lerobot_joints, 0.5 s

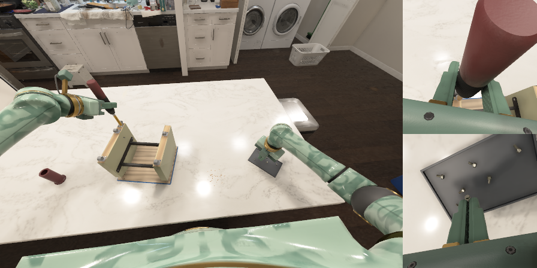R joints 22 41 -34 88 71 -96 109, 425 -340 42, 6 0 -100, -83 -55 -5, 2. L joints 45 60 -43 105 72 -54 29, 582 300 309, 72 -31 -62, -39 -92 0, 29. Torso joints 410. Base. Camera 119 -7 679, 60 -6 -79, -11 -99 0
{"right_j1.pos": 21.5, "right_j2.pos": 41.1, "right_j3.pos": -33.5, "right_j4.pos": 88.4, "right_j5.pos": 71.4, "right_j6.pos": -95.9, "right_j7.pos": 109.5, "right_grip.pos": 1, "left_j1.pos": 44.5, "left_j2.pos": 59.5, "left_j3.pos": -42.6, "left_j4.pos": 104.5, "left_j5.pos": 71.6, "left_j6.pos": -54.2, "left_j7.pos": 28.8, "left_grip.pos": 27, "t1.pos": 410.2, "forward.pos": 0.0, "left.pos": 0.0, "turn_left.pos": 0.0}

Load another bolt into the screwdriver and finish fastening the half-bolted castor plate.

{"right_j1.pos": 17.6, "right_j2.pos": 43.2, "right_j3.pos": -38.8, "right_j4.pos": 105.6, "right_j5.pos": 51.7, "right_j6.pos": -77.9, "right_j7.pos": 81.4, "right_grip.pos": 0, "left_j1.pos": 51.7, "left_j2.pos": 59.9, "left_j3.pos": -41.4, "left_j4.pos": 110.4, "left_j5.pos": 77.8, "left_j6.pos": -63.2, "left_j7.pos": 37.0, "left_grip.pos": 0, "t1.pos": 410.5, "forward.pos": -0.1, "left.pos": 0.0, "turn_left.pos": 0.0}
